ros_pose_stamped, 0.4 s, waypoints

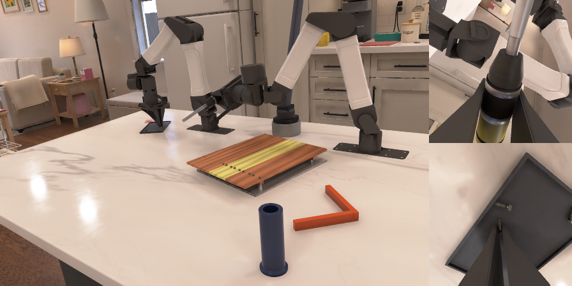R 116 -518 15, 0 0 -100, 98 -20 0, 6. L 160 -178 154, -40 -91 -4, 32 -18 93, 31. Camera 1110 585 411, -73 -60 -32, -61 79 -10
right_pose: {position: {x: 0.1160, y: -0.5177, z: 0.0150}, orientation: {x: -0.775, y: -0.632, z: -0.002, w: 0.001}}
right_gripper: {position: 0.0061}
left_pose: {position: {x: 0.1600, y: -0.1775, z: 0.1541}, orientation: {x: 0.720, y: -0.015, z: -0.266, w: 0.641}}
left_gripper: {position: 0.0314}

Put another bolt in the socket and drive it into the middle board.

right_pose: {position: {x: 0.1162, y: -0.5169, z: 0.0191}, orientation: {x: -0.778, y: -0.628, z: -0.004, w: 0.005}}
right_gripper: {position: 0.0048}
left_pose: {position: {x: 0.1599, y: -0.1776, z: 0.1541}, orientation: {x: 0.720, y: -0.015, z: -0.266, w: 0.641}}
left_gripper: {position: 0.0265}
